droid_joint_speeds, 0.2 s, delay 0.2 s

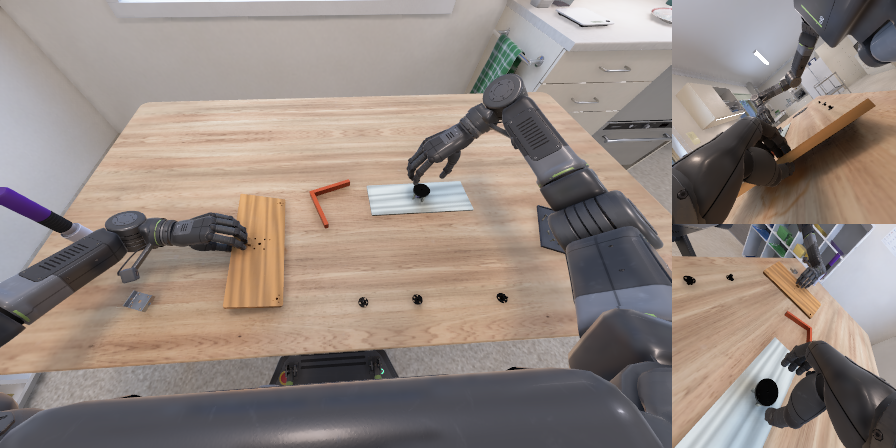R joints 67 42 -47 64 98 -97 -83, 531 -287 96, 0 1 -100, -18 98 1, 67, tips 15 6 124, 21 88 126, 4 87 125, -12 88 122, -27 87 110. L joints 33 65 -52 90 154 -67 -108, 373 223 42, 0 -68 -74, 0 74 -68, 12, tips 16 -38 125, 21 -64 124, 4 -65 125, -13 -68 121, -28 -64 109. Torso joints 239. Base. Head -3 53. Camera 110 -3 552, 53 -4 -85, -6 -100 1

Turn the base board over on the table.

[0.00, 0.00, 0.00, 0.00, 0.00, 0.00, 0.00, 0.30, 0.000, 0.000, 0.000, 0.000, 0.000, 0.000, 0.000, 0.000, 0.000, 0.000, 0.000, 0.000, 0.000, 0.000, 0.000, -0.12, -0.09, 0.10, -0.15, 0.05, -0.11, -0.12, 1.00, 0.000, 0.000, 0.000, 0.000, 0.000, 0.000, 0.000, 0.000, 0.000, 0.000, 0.000, 0.000, 0.000, 0.000, 0.000, 0.000, 0.000, 0.000, 0.00, 0.00, 0.00]
